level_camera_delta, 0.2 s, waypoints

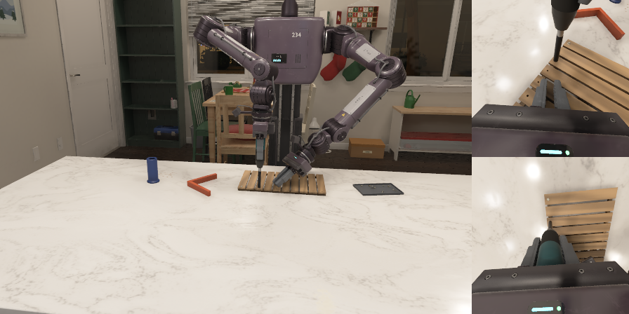R 85 373 1226, -1 100 1, 16 -1 99, 33. L 151 484 1244, -73 63 -28, -35 0 94, 12. Base. Camera 1273, 0 30 95, 100 0 0

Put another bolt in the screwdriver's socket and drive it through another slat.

R501489499500500499467 L502506501501500499500 B500500500
